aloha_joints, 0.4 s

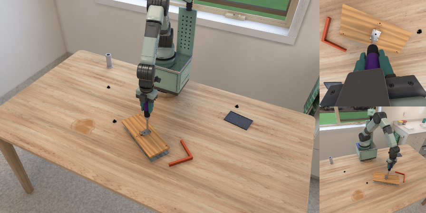R joints -19 33 -4 104 3 43 14, 461 104 232, 0 0 -100, 0 -100 0, 31. Camera 1369 608 1160, -68 -32 -66, -44 90 1
[-0.333, 0.578, -0.066, 1.811, 0.050, 0.755, 0.242, 0.33]

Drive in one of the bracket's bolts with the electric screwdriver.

[-0.331, 0.588, -0.065, 1.812, 0.051, 0.743, 0.241, 0.00]
